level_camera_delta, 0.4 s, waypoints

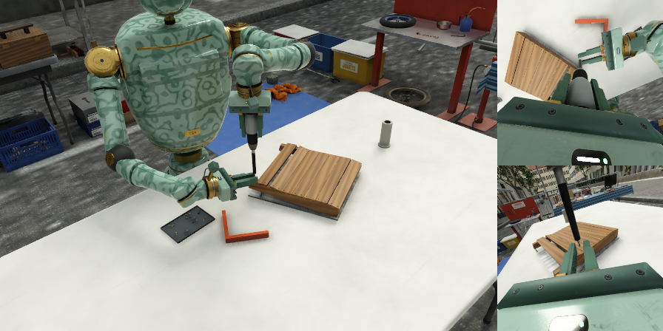R -34 752 1018, 91 11 40, 40 0 -91, 14. L -25 592 1021, 0 100 0, -99 0 11, 36. Base. Camera 893, -3 57 82, 100 6 0

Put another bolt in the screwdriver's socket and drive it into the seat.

R478501492483498498496 L536489495500500500490
